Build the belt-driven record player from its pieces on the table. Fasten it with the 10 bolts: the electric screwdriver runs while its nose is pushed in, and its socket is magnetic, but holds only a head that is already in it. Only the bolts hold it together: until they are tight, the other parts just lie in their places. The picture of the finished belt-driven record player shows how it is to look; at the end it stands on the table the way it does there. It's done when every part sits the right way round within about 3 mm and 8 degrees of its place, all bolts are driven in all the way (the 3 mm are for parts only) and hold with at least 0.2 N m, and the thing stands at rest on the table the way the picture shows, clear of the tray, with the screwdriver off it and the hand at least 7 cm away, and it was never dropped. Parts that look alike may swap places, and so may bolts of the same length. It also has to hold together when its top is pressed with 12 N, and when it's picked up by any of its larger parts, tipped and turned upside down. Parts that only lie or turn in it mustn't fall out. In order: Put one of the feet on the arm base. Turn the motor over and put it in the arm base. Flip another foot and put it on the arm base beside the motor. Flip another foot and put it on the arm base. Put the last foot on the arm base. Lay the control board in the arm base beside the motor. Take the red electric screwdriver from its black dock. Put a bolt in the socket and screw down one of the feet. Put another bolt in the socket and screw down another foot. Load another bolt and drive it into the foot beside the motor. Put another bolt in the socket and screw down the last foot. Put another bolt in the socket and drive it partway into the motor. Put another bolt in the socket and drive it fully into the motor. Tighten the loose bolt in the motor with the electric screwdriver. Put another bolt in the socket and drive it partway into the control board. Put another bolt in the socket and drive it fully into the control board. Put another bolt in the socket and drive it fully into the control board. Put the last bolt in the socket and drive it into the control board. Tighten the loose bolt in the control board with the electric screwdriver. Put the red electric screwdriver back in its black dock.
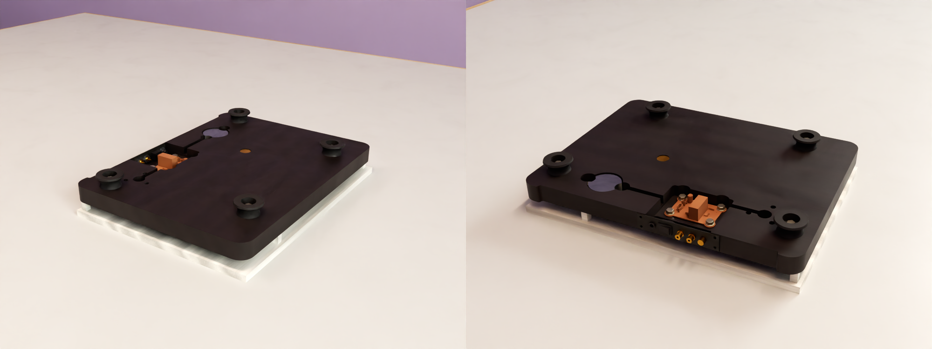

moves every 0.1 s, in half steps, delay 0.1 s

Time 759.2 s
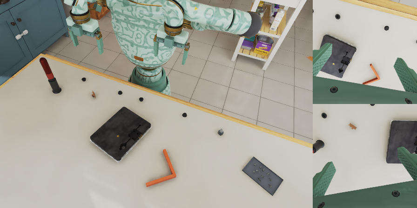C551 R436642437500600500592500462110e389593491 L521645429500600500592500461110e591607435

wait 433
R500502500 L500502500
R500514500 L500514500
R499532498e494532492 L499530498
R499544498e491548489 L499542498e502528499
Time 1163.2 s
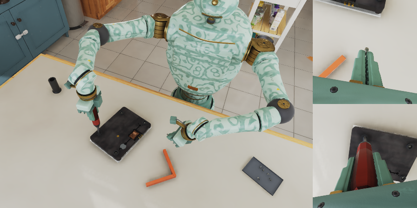C551 R444685382500600500521500598029e444636454 L515711378450580535558501581002e613655371

L395498533509498518500
L394500531509498518500
L394500531511498517500
L395504533511498515500
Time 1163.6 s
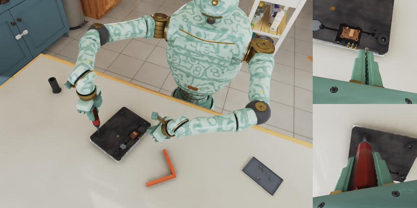C551 R444685382499600500521500598029e444636454 L496711385442571540558501581002e595662376

L397508534507498512500
L411522530504498509500
L429536523502498506500
L457540511
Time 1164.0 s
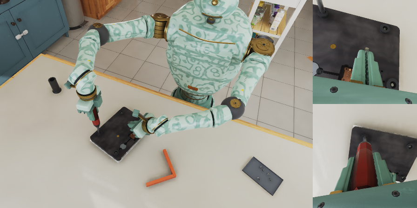C551 R444685382500600500521500598029e444636454 L474715393437564545558500582002e577668387

L482532503
L497520497
L498510496
hold
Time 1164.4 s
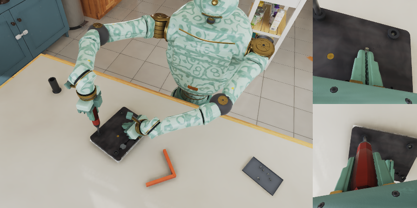C551 R444685382499600500521500598029e444636454 L471719393437564544558500582002e574670391

hold
hold
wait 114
R500506500
R500500500
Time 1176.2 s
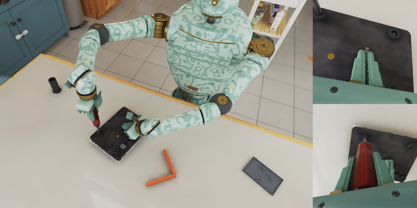C551 R444685382499600500521500598029e444636454 L471720393437563544557501582002e574670391

R500492500
R500484500
R503470501
R512452502 L502500499
